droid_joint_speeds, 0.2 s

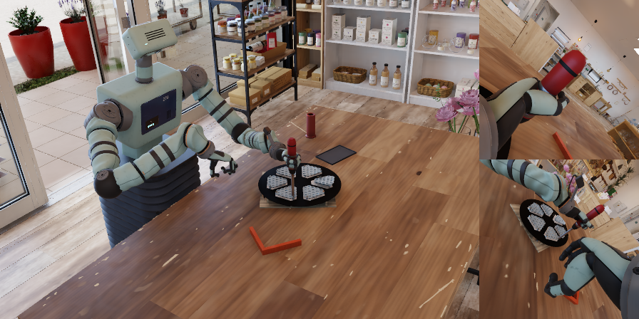R joints 64 53 -38 115 95 -88 42, 503 -100 169, 0 0 -100, 64 77 0, 18, tips 14 18 91, 14 60 92, 5 36 62. L joints 46 19 -21 88 25 -31 114, 679 30 189, 42 -91 -4, -90 -42 8, 0, tips 29 -53 86, 16 -30 59, 5 -29 58. Torso joints 187. Base. Camera 1436 -1172 1007, -55 68 -48, 80 59 -7

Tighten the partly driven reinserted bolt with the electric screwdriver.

[0.00, 0.00, 0.00, 0.00, 0.00, 0.00, 0.00, 0.77, 0.000, 0.000, 0.000, 0.000, 0.000, 0.000, 0.000, 0.000, 0.000, -0.02, -0.02, -0.01, -0.06, -0.03, 0.08, -0.04, 1.00, 0.000, 0.000, 0.000, 0.000, 0.000, 0.000, 0.000, 0.000, 0.000, 0.000, 0.000, 0.000, 0.00]
